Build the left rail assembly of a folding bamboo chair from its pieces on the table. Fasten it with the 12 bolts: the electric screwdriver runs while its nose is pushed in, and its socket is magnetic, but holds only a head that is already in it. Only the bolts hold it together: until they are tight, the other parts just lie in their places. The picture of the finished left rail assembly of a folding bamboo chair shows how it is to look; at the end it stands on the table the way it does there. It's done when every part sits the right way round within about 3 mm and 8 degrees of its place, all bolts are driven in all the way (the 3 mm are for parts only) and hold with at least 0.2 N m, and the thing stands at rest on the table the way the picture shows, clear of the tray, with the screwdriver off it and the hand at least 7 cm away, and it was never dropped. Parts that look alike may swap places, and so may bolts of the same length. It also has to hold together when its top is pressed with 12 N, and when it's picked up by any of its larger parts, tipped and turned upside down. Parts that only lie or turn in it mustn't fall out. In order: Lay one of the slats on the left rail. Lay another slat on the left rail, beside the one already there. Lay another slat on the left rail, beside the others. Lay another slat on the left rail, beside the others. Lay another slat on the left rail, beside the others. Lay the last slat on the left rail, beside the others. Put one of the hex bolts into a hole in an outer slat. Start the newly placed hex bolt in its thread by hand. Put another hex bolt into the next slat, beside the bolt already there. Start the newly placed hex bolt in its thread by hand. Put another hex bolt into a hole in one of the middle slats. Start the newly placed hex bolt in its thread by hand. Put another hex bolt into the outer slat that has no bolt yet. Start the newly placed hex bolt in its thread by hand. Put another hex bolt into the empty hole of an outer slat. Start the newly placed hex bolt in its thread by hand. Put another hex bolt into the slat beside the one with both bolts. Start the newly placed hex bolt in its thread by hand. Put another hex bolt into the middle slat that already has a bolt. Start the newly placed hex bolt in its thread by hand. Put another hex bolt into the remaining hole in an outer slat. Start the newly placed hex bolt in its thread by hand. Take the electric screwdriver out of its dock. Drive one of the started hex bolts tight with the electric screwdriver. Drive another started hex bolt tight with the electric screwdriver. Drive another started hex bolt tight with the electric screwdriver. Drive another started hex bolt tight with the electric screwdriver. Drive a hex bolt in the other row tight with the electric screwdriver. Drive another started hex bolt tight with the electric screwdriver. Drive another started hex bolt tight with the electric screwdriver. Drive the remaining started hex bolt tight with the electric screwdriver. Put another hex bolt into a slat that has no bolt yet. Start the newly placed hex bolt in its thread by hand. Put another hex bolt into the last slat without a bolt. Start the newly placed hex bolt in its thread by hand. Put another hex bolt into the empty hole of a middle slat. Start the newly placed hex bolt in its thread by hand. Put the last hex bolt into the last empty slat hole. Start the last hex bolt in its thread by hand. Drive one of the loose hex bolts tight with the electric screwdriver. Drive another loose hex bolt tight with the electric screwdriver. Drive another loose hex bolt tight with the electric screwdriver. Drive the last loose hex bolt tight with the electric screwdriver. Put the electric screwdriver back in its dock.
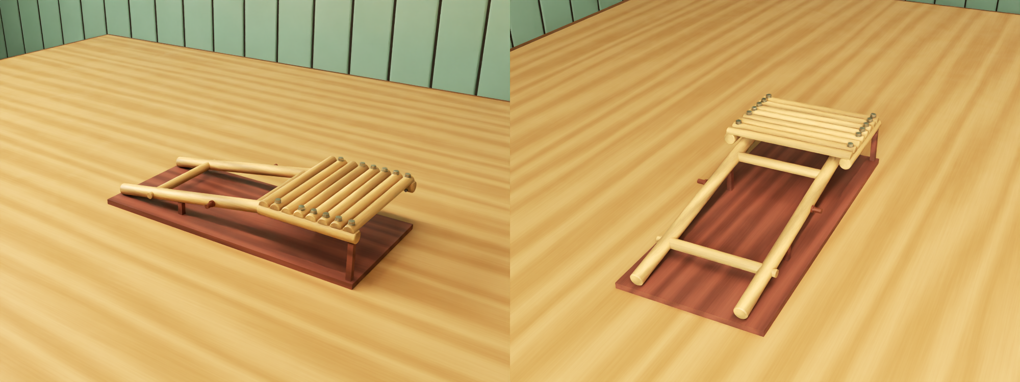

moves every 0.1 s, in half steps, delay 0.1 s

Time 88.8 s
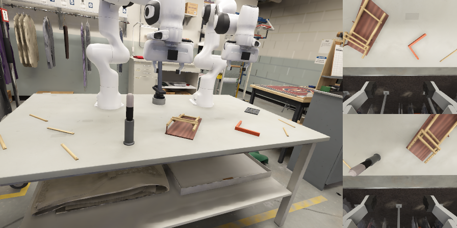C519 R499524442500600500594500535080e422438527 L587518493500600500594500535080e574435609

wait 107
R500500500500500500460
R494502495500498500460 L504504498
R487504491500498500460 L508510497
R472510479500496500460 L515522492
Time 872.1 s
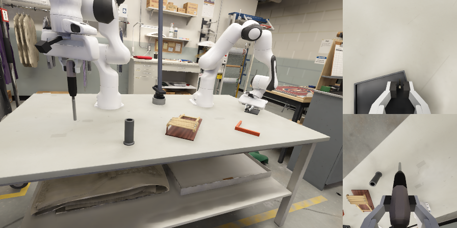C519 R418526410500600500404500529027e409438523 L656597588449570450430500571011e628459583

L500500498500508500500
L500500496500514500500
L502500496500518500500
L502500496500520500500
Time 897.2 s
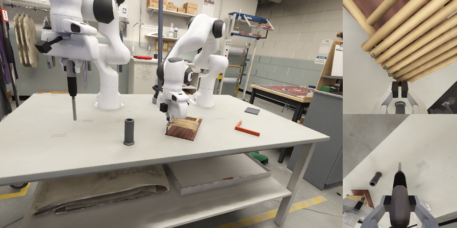C519 R418526410500600500404500529027e409438523 L506583461501600501551501414005e549466549

L500502500500614500500
L500502500500614500500
L500504500500614500500
L500504500500614500500
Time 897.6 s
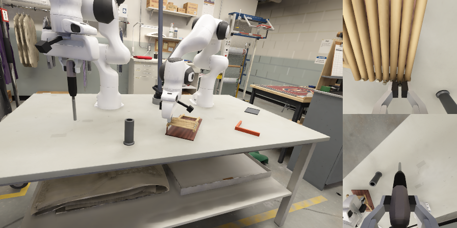C519 R418526410500600500404500529027e409438523 L506583461501600500469501405005e555467546

L500504500502614500500
L502504500502616500500
L502504500502616500500
L502504500500614500508e525508489
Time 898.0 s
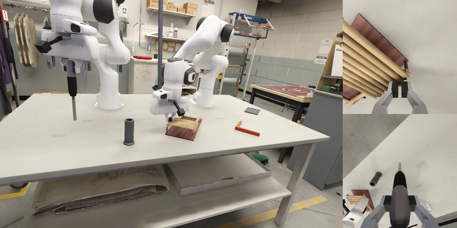C519 R418526410500600500404500529027e409438523 L506583461501600500408501461005e561468543

L502504500500614500500
L504504500502614500500
L504504500502614500500
L504504498502600500500
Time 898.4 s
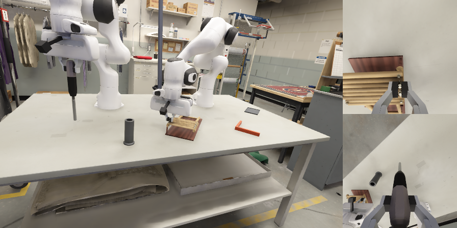C519 R418526410500600500404500529027e409438523 L506583461501600499410501544005e567470541

L502504498500576500500
L502502498500546500500
L500500498
L500498498
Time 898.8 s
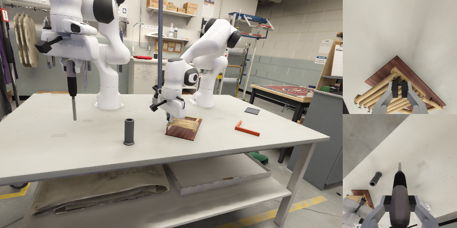C519 R418526410500600500404500529027e409438523 L507584461500600499449501586006e572472539

L498496500500500500500
hold
L498496500
hold
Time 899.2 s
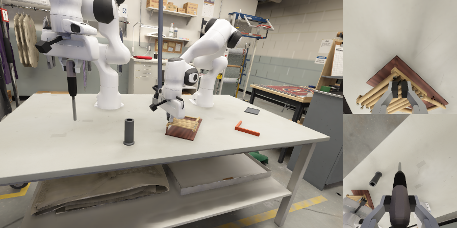C519 R418526410500600500404500529027e409438523 L506583461500600500451501587005e572472539

hold
hold
hold
hold
